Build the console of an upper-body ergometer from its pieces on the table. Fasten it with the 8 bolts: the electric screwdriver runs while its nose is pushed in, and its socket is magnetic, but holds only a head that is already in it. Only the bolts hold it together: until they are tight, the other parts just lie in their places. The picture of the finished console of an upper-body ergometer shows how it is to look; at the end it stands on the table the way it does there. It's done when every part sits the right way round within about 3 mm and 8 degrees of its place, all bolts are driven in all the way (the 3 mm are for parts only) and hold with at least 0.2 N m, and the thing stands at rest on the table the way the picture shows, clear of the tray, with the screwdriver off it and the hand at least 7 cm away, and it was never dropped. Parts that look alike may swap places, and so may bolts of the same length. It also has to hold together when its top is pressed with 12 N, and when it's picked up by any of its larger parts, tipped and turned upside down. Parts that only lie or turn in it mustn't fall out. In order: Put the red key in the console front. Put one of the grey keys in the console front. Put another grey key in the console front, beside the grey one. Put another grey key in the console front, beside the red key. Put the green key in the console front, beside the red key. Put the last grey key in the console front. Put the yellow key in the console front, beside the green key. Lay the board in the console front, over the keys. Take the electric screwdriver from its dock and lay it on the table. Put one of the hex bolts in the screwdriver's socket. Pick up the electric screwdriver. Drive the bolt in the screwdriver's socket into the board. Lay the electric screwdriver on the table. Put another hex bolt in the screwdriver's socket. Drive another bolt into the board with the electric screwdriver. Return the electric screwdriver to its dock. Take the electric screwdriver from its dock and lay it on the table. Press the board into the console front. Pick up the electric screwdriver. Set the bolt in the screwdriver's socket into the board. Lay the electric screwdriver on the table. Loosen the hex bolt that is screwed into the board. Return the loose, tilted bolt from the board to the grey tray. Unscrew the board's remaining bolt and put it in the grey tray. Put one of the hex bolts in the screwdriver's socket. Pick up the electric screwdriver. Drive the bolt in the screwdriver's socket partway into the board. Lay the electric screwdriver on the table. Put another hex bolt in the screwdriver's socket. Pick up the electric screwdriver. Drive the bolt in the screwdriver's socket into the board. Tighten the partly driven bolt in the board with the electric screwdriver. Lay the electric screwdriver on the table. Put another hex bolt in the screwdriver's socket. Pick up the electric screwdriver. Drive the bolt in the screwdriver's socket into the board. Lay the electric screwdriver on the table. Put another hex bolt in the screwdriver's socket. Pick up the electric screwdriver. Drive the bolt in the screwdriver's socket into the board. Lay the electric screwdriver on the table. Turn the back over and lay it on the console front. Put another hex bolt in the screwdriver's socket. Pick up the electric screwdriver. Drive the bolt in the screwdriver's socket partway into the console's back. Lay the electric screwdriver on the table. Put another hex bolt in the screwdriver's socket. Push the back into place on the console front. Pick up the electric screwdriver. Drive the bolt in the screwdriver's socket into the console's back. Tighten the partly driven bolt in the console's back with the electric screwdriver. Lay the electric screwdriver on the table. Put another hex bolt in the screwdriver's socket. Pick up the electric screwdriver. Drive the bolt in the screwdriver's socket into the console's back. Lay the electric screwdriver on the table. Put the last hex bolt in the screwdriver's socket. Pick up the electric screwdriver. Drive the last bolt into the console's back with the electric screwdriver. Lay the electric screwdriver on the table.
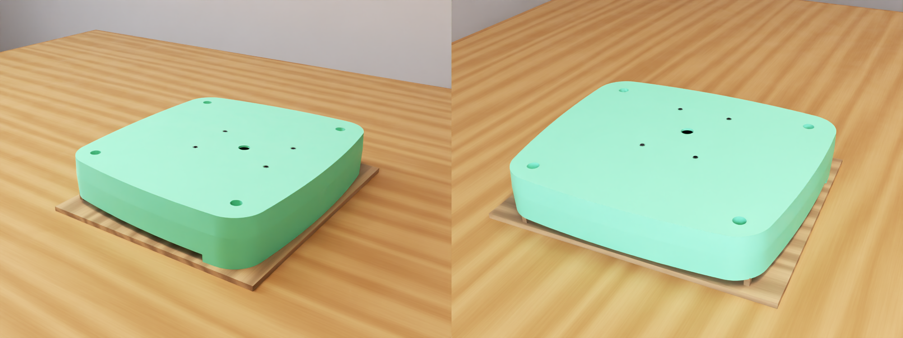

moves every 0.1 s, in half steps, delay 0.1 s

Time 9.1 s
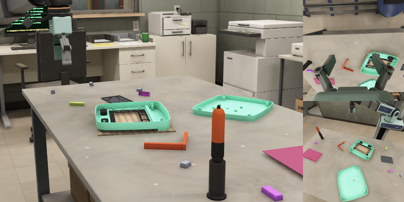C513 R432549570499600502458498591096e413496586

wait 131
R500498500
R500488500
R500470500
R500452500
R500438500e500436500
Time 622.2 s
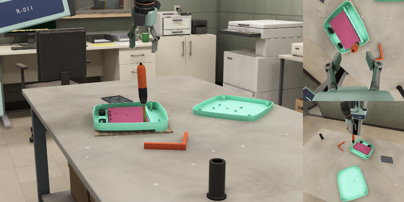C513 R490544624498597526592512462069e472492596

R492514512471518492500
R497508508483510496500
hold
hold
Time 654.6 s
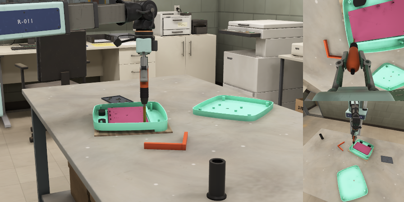C513 R491571627498600493501507600030e473513619

hold
hold
R501512508
R501510508
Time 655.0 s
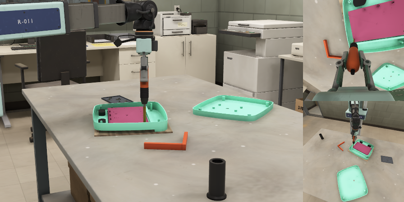C513 R491571627498600493501507600030e473513619

hold
hold
R501510508
hold
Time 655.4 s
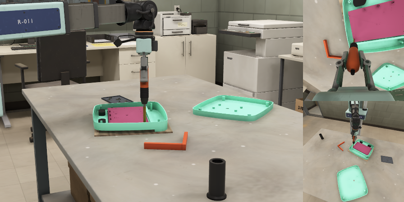C513 R491571627498600493501507600030e473513619

hold
hold
hold
hold
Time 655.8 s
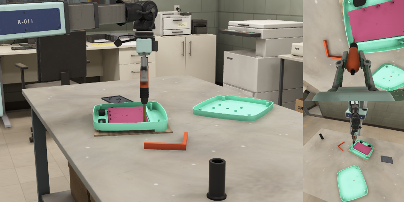C513 R491572627498600493501507600029e473513619

hold
hold
hold
hold
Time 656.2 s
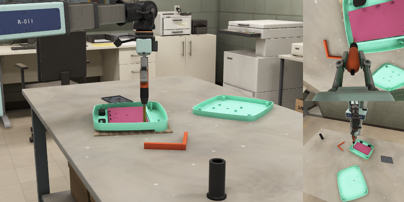C513 R491572627498600493501507600030e473513619

hold
hold
hold
hold
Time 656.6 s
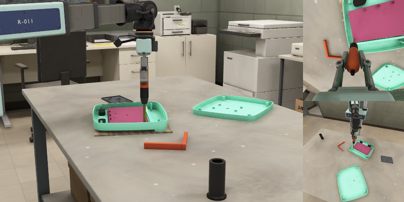C513 R491572628498600493501507600030e473513619

hold
hold
hold
hold
